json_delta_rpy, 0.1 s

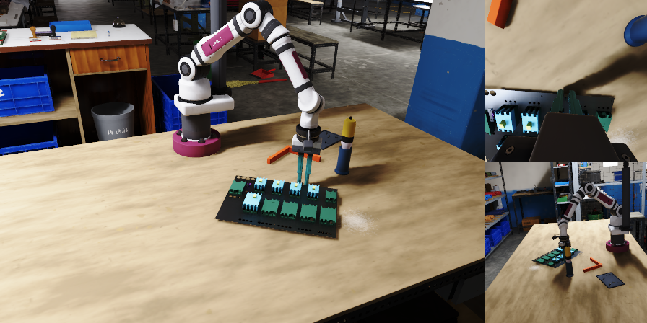R 373 212 22, 0 0 -100, 61 79 0, 10. Camera 1222 -380 621, -80 37 -47, 41 91 2

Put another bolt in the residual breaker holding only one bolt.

{"arm": {"position": {"x": -0.3, "y": 0.3, "z": 0.0}, "rotation": {"roll": -1.2, "pitch": -1.3, "yaw": 0.0}}}
